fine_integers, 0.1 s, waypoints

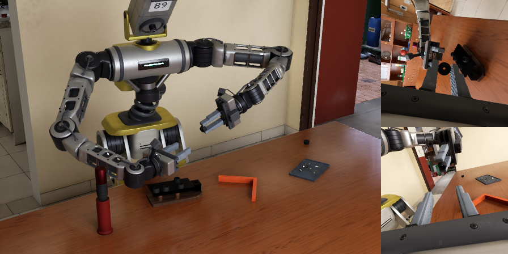R 422 -31 165, -42 90 6, 90 42 -5, 42. L 374 79 207, 8 -92 -38, -16 36 -92, 22. Base. Camera 1903 -668 916, -84 38 -39, 41 91 0
42227,-3104,16522,-8756,-13080,-8667,4198,37422,7872,20658,2733,-25790,17382,2229,0,0,0

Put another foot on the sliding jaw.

41313,-888,18528,-7205,-11208,-9675,4198,38885,4516,20814,2839,-25476,18126,1827,3,0,2
